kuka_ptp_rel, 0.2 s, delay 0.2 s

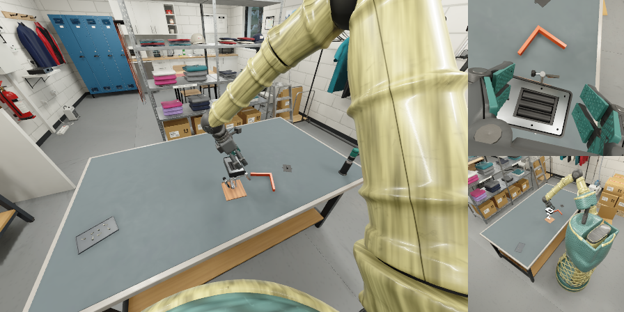R joints 140 7 30 108 -60 -65 -36, 701 -125 243, 7 -47 -88, -99 -14 0, 92. Torso joints 609. Base. Head -9 38. Camera 136 -14 710, 78 -12 -62, -15 -99 0

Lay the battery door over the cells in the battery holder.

PTP_REL {A1 0.09, A2 0.02, A3 0.01, A4 -0.01, A5 0.06, A6 -0.06, A7 -0.08}
GRIP(90.3)
